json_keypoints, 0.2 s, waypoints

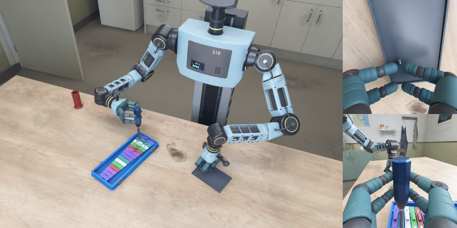R 388 -215 168, 17 98 -4, 99 -17 -1, 20, tips 19 -17 128, 19 20 131, -19 20 130, -19 -17 129. L 390 137 9, -3 -7 -100, 90 -43 0, 6, tips 19 11 109, 19 -11 109, -19 -11 109, -19 11 109. Base. Camera 1144 276 987, -68 -29 -67, -42 91 3
{"right": {"points": [367.1, -333.2, 172.8, 367.8, -211.6, 168.0, 407.4, -218.5, 167.7], "thumb": [18.8, -16.9, 128.4], "index": [18.6, 19.5, 130.5], "middle": [-18.6, 20.3, 130.5], "ring": [-18.6, -16.9, 129.0]}, "left": {"points": [394.1, 145.5, 128.4, 402.0, 131.8, 8.8, 378.2, 143.0, 8.8], "thumb": [18.6, 11.3, 109.0], "index": [18.6, -11.1, 109.2], "middle": [-18.6, -11.0, 109.0], "ring": [-18.6, 10.6, 109.0]}, "base": [0.0, 0.0, 0.000]}

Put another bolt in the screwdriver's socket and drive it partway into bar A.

{"right": {"points": [367.2, -332.7, 171.1, 375.0, -212.3, 166.3, 400.2, -216.7, 166.1], "thumb": [18.7, 4.9, 118.4], "index": [18.6, -18.2, 107.8], "middle": [-18.6, -17.3, 108.1], "ring": [-18.6, 17.3, 108.5]}, "left": {"points": [393.9, 145.2, 128.6, 402.0, 131.5, 9.0, 377.9, 142.8, 9.0], "thumb": [18.6, 11.5, 108.8], "index": [18.6, -11.4, 109.3], "middle": [-18.6, -11.3, 109.1], "ring": [-18.6, 11.2, 109.4]}}
